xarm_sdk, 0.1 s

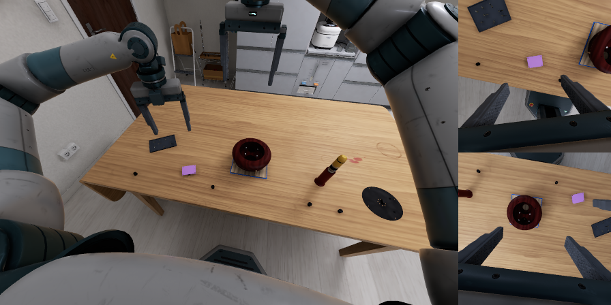R 606 57 1204, 0 0 -100, 0 100 0, 128. L 495 302 1049, -3 -1 -100, 36 -93 0, 107. Base. Camera 130 17 1427, 61 13 -78, 20 -98 0
right.set_servo_cartesian([605.7, 56.6, 1204.0, 179.9, -0.1, 179.9])
right.set_gripper_position(850)
left.set_servo_cartesian([495.0, 301.8, 1049.4, 179.9, 1.8, 21.2])
left.set_gripper_position(708)
base.move(0.0, 0.0, 0.0)

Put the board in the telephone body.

right.set_servo_cartesian([606.0, 56.7, 1203.8, 179.9, -0.1, 179.9])
left.set_servo_cartesian([499.0, 303.7, 992.1, 179.6, 6.4, 21.7])
left.set_gripper_position(602)
base.move(-0.1, 0.2, 0.0)
